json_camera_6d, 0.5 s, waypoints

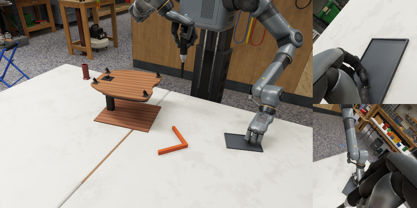R 108 -236 858, 9 86 50, 99 -3 -14, 20, tips 12 28 123, 25 66 124, 6 64 124, -14 43 56. L 415 164 953, 2 88 48, 64 -38 67, 0, tips 17 -34 108, 25 -58 109, 6 -44 75, -13 -41 67. Base. Camera 1406, 2 -84 -54
{"right": {"position": [0.108, -0.236, 0.858], "rotation": [0.106, -0.507, 0.855, 0.990, -0.027, -0.138], "gripper": 0.020, "thumb": [0.012, 0.028, 0.123], "index": [0.025, 0.066, 0.124], "middle": [0.006, 0.064, 0.124], "ring": [-0.014, 0.043, 0.056]}, "left": {"position": [0.415, 0.164, 0.953], "rotation": [-0.765, -0.294, 0.573, 0.644, -0.378, 0.665], "gripper": 0.000, "thumb": [0.017, -0.034, 0.108], "index": [0.025, -0.058, 0.109], "middle": [0.006, -0.044, 0.075], "ring": [-0.013, -0.041, 0.067]}, "base": [0.000, 0.000, 0.000]}

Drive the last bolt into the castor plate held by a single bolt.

{"right": {"position": [0.107, -0.234, 0.861], "rotation": [0.075, -0.510, 0.857, 0.993, -0.043, -0.113], "gripper": 0.005, "thumb": [0.018, 0.064, 0.107], "index": [0.024, 0.052, 0.120], "middle": [0.006, 0.047, 0.116], "ring": [-0.013, 0.043, 0.056]}, "left": {"position": [0.415, 0.163, 0.954], "rotation": [-0.765, -0.293, 0.573, 0.644, -0.378, 0.665], "gripper": 0.000, "thumb": [0.017, -0.034, 0.108], "index": [0.025, -0.059, 0.109], "middle": [0.006, -0.044, 0.075], "ring": [-0.013, -0.041, 0.067]}, "base": [0.000, 0.000, 0.000]}
